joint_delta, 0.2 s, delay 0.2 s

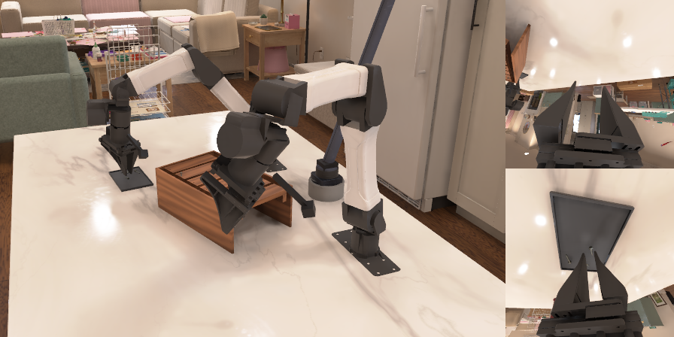R joints -1 40 70 64 103 61, 503 -305 788, 9 -22 -97, 89 46 -2, 16. L joints -24 10 78 73 58 -59, 415 396 957, 46 -38 -80, 65 76 0, 45. Camera 699 1231 1443, -33 -86 -40, -93 36 0

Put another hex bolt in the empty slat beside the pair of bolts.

R525537423532521226501
